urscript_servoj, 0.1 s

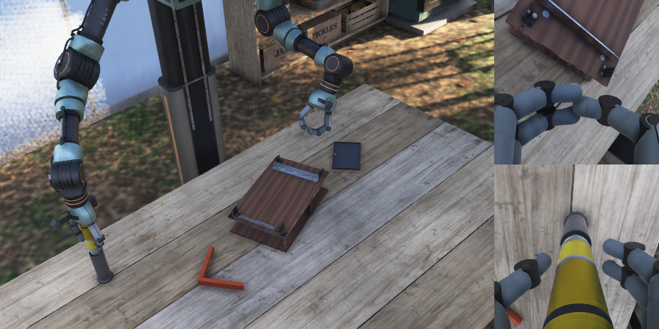R joints 8 47 47 50 -69 139, 365 -645 913, 0 0 -100, -99 -15 0, 50, tips 0 -34 145, 12 33 147, -12 33 147. L joints 3 0 82 34 -86 49, 431 105 920, 0 -55 -83, -62 -65 43, 0, tips 0 5 128, 12 -4 129, -12 -4 130. Torso joints 943. Base. Camera 1520 -916 2012, -64 45 -63, 62 78 -8
servoj([0.1460, 0.8161, 0.8209, 0.8755, -1.2057, 2.4330]) # right
rq_move(155) # right
set_thumb([0.000, -0.034, 0.145]) # right
set_index([0.012, 0.033, 0.147]) # right
set_middle([-0.012, 0.033, 0.147]) # right
servoj([0.0548, -0.0034, 1.4267, 0.5902, -1.4955, 0.8500]) # left
rq_move(255) # left
set_thumb([0.000, 0.005, 0.128]) # left
set_index([0.012, -0.004, 0.129]) # left
set_middle([-0.012, -0.004, 0.130]) # left
set_torso([0.943])
set_base([0.000, 0.000, 0.0000])

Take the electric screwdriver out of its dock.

servoj([0.1615, 0.8053, 0.7936, 0.8658, -1.1946, 2.4185]) # right
rq_move(164) # right
set_thumb([0.000, -0.031, 0.145]) # right
set_index([0.012, 0.029, 0.147]) # right
set_middle([-0.012, 0.030, 0.147]) # right
set_thumb([0.000, 0.004, 0.127]) # left
set_index([0.012, -0.003, 0.129]) # left
set_middle([-0.012, -0.002, 0.129]) # left
set_base([0.000, 0.000, -0.0002])
